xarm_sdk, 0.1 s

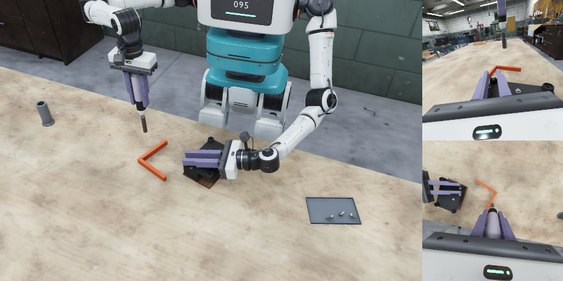R 469 -233 236, -1 0 -100, -3 -100 0, 30. L 518 -68 79, 7 -98 -19, -100 -7 0, 22. Base. Camera 1271 244 918, -70 -22 -68, -29 96 -1
right.set_servo_cartesian([469.2, -233.3, 236.3, 180.0, 0.3, -1.6])
right.set_gripper_position(196)
left.set_servo_cartesian([517.7, -67.8, 78.7, 179.5, -79.2, -85.4])
left.set_gripper_position(146)
base.move(0.0, 0.0, 0.0)

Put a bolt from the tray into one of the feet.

right.set_servo_cartesian([469.0, -233.0, 237.3, 179.9, 0.3, -1.6])
right.set_gripper_position(3)
left.set_servo_cartesian([517.8, -68.3, 79.9, 179.8, -79.2, -85.7])
left.set_gripper_position(152)
